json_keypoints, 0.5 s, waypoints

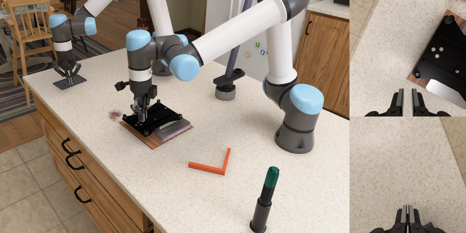R 578 -489 89, 2 7 -100, 91 -40 -1, 2. L 542 66 159, 0 0 -100, -87 -50 0, 12. Camera 1036 817 761, -54 -62 -57, -76 65 1
{"right": {"points": [575.5, -497.6, 208.5, 568.5, -484.9, 88.9, 588.4, -493.7, 88.8]}, "left": {"points": [541.7, 66.5, 278.6, 527.8, 58.2, 158.7, 555.5, 74.2, 158.6]}}

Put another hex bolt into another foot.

{"right": {"points": [599.3, -352.6, 218.7, 574.2, -358.1, 101.1, 586.3, -374.1, 101.0]}, "left": {"points": [542.0, 66.5, 278.6, 528.0, 58.3, 158.7, 555.7, 74.3, 158.6]}}
